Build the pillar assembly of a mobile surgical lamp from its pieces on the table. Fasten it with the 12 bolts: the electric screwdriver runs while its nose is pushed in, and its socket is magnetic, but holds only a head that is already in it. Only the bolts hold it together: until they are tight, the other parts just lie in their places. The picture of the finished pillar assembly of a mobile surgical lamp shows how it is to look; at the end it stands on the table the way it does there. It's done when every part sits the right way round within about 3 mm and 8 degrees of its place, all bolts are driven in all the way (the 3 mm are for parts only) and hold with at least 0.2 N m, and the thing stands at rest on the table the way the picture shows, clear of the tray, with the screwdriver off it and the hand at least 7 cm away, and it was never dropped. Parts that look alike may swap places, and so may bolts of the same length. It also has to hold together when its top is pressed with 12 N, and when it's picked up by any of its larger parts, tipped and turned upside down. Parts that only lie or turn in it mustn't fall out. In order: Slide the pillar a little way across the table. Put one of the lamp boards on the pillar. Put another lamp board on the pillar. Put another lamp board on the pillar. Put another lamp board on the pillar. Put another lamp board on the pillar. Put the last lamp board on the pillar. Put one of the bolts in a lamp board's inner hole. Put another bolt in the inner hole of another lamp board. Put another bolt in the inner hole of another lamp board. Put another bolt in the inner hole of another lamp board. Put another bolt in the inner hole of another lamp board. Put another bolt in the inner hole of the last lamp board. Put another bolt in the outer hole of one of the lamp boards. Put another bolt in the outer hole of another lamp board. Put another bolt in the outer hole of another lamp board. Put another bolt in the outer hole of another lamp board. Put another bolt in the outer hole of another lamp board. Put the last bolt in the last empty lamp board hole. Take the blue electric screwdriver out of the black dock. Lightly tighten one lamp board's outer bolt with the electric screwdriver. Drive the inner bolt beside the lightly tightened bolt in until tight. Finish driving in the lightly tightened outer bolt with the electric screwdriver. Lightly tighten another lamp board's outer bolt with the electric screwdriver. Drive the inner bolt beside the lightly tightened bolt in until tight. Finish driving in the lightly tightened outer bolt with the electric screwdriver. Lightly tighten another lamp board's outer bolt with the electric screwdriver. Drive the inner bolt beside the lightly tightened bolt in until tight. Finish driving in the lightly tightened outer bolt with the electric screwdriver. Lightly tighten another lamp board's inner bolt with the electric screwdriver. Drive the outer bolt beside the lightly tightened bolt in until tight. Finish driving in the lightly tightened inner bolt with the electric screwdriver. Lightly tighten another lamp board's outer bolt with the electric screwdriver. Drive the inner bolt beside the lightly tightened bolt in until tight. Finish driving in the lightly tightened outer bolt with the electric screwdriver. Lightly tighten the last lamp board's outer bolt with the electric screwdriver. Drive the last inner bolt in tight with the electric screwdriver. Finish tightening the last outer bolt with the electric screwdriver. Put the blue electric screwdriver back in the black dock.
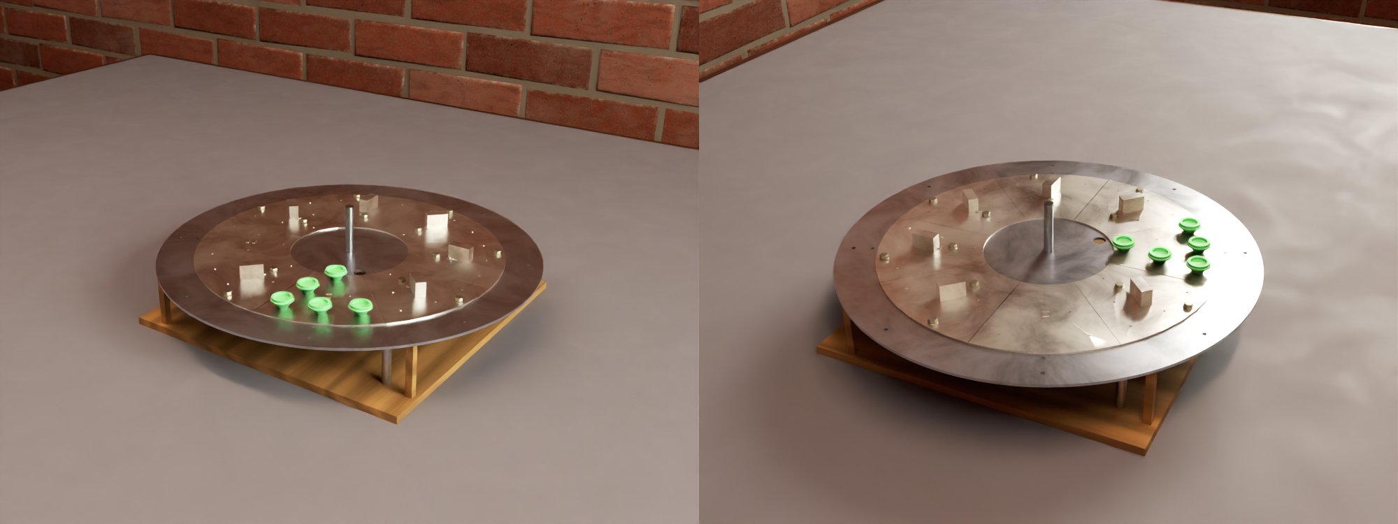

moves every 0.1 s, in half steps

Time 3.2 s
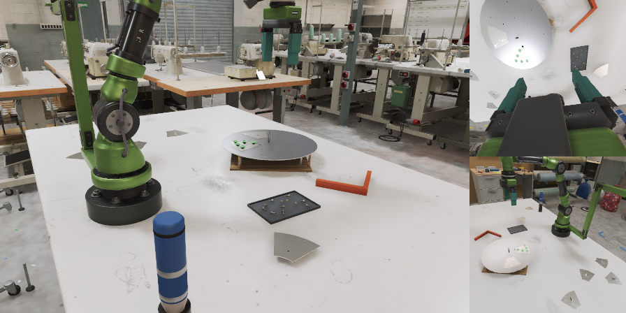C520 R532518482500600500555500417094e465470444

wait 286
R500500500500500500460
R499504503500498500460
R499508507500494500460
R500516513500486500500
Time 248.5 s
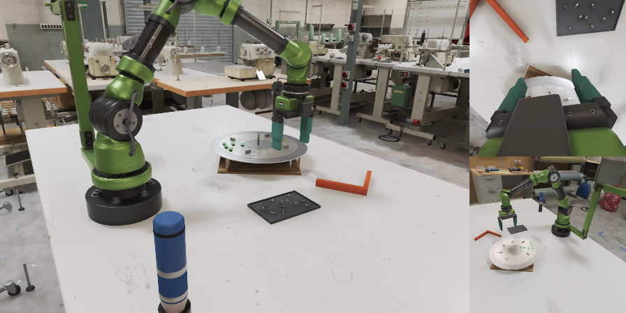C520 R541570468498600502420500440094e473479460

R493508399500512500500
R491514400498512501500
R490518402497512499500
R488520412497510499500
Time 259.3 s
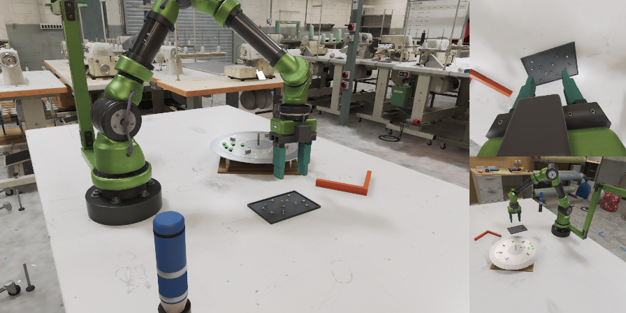C520 R537577434500599488410495457054e474476453

R497506484470514497460
R497508484467516496460
R497508484465516493473
R497512484467514492500
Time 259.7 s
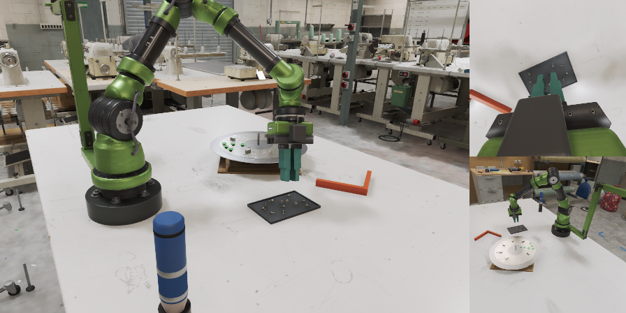C520 R536579430502593464405490469013e473480464

R497514484466512490500
R494514483466512490500
R492516484465512488500
R492520484467512487500
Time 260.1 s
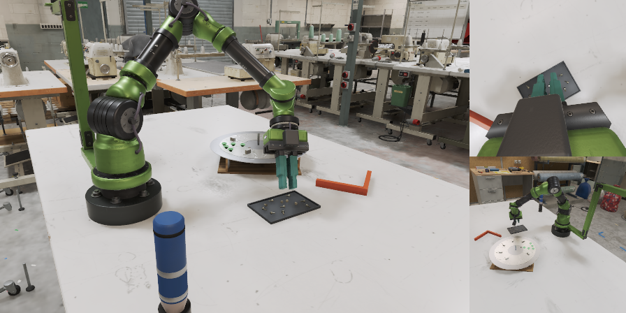C520 R534582427504581441402491481013e472490478

R493520486466510485500
R493520486469508486500
R493518486473506486500
R494514487481504489500
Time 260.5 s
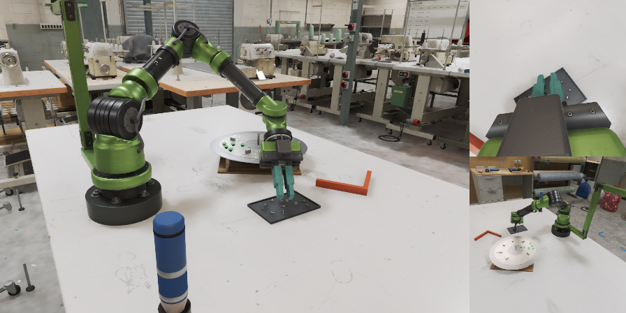C520 R533586423508565425401498488013e470504491

R494508492488502493500
R496504497491502495500
hold
hold
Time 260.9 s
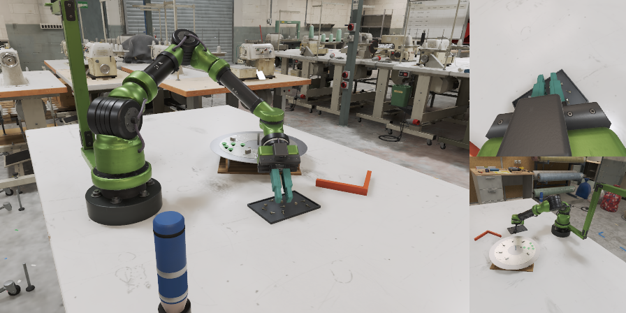C520 R532587423509561421401501489013e468509495

hold
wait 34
R502504499
R502510499500498500500
R499516498
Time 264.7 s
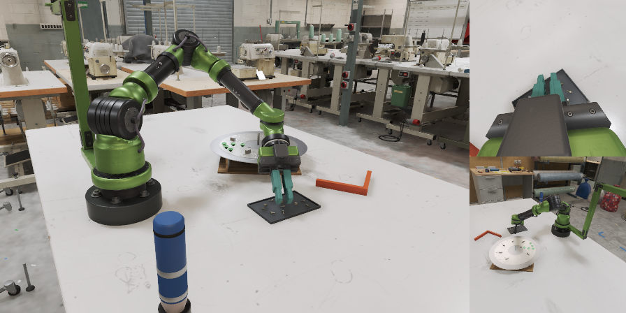C520 R533588423509561422401500488013e469510495

R499520498
R499520498
R500518500
R500514500
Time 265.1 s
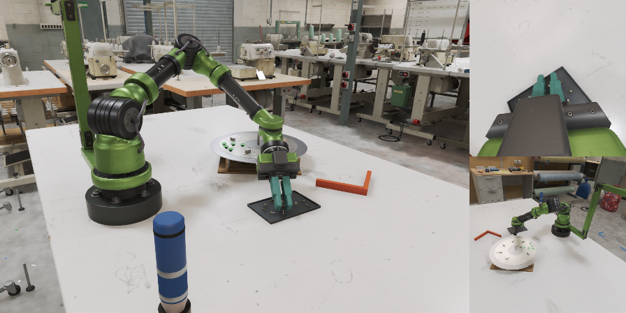C520 R533592422510561421401500488013e470513496

R500508500
R500504500
hold
hold
hold
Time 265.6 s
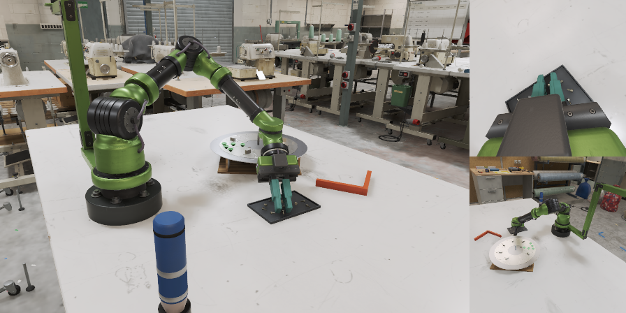C520 R533593422510561422401500488013e470514496

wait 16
R500502500500498500487
hold
hold
R500500500
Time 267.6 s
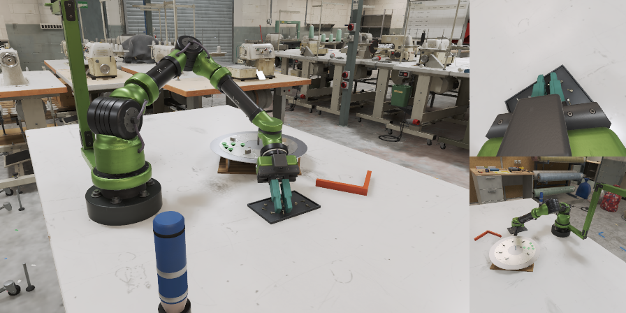C520 R533593422510561422401500487012e470514496

hold
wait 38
R500498500
R501496502
R501490502
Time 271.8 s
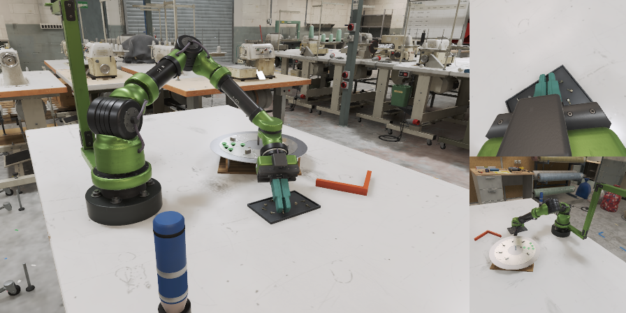C520 R533593422510561422401500487006e470513496

R500484500
R499478503503500501500
R497470512504498500500
R495462527507494501500
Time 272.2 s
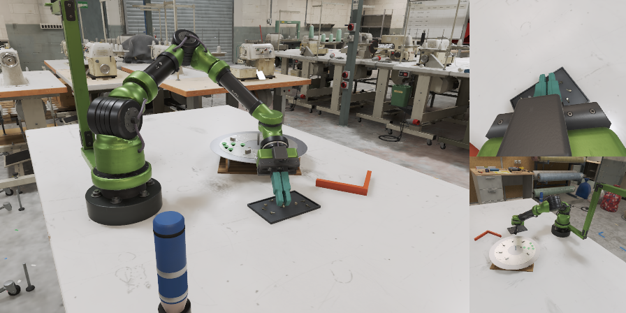C520 R532588424511563423401501487006e468509495

R490458543511488504500
R485458561515484504500
R484458577520480504500
R481462585521478507500
